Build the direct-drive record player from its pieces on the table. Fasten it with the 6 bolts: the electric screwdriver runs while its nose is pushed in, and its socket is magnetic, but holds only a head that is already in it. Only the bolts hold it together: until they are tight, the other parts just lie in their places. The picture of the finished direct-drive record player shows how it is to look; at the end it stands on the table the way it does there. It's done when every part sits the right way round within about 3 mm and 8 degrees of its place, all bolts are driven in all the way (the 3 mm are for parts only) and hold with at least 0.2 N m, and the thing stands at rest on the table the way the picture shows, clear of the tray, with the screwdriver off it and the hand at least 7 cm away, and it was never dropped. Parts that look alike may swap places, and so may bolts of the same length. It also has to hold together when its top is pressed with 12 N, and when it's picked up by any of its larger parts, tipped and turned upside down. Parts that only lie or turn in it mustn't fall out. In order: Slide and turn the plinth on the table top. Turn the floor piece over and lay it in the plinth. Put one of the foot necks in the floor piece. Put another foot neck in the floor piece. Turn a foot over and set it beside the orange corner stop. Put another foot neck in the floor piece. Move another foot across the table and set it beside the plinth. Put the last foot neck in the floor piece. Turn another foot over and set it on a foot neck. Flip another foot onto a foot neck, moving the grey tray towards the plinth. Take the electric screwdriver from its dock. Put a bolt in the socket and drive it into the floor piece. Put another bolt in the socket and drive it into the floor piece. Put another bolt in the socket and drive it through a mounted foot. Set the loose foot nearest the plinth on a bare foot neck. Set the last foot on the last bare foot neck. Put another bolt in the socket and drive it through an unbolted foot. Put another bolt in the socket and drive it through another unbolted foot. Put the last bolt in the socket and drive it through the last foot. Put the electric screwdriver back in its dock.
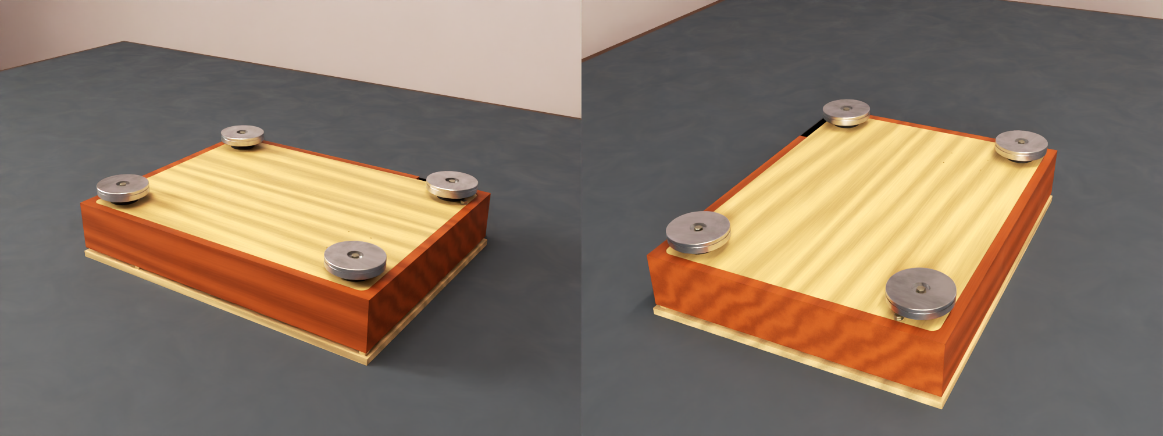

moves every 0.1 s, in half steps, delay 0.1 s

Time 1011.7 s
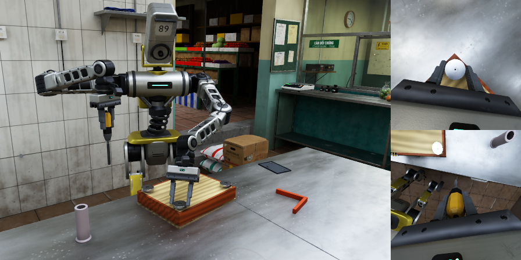C515 R421575531501600500450500413031e357539559 L491632492490587451402500520061e531569579

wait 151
L501498502
L511482512503498501500
L527464525506496498497
L549468547509490499507e563472518
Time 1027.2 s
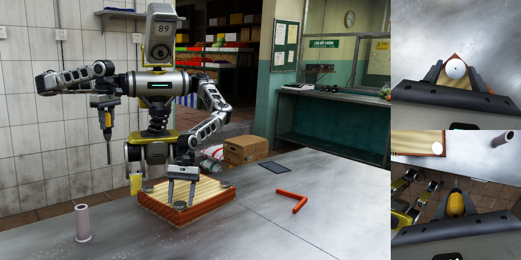C515 R421575531501600500450500413031e357539559 L492630493491587452402500519061e536567580

L567484563513486498505
L577496571518484498500
L578504573519484499504
L576504569519484499500
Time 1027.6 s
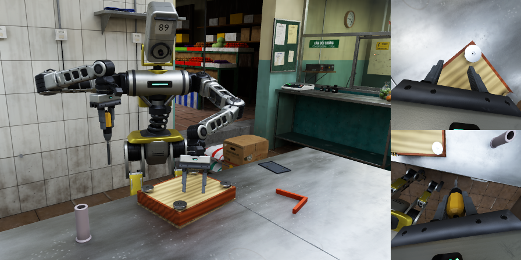C515 R421575531501600500450500413031e357538559 L507626507497592460400500508058e552563588

L576504569519484499490
L575504572520484501500
L578506576520484501497
L578504576519484499500
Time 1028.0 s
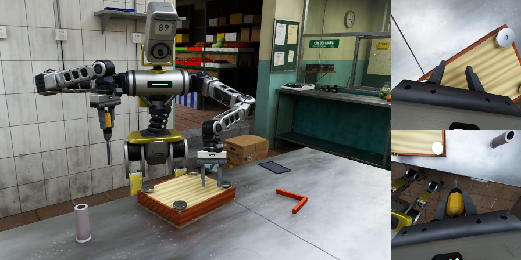C515 R421575531501600500450501413031e357538559 L523627522501596472400500496045e564562598

L575500575518482502500
L574500573518482502500
L575502572518484502494
L574502573518484502500
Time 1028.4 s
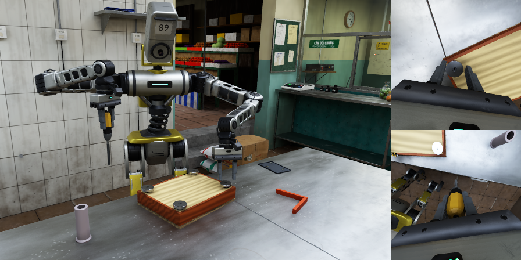C515 R421575531501600500450500413031e357538559 L540627538503599486401500483039e574559610

L571500577518484505500
L566498581518484505500
L562498581515486504495
L557498585515486504500
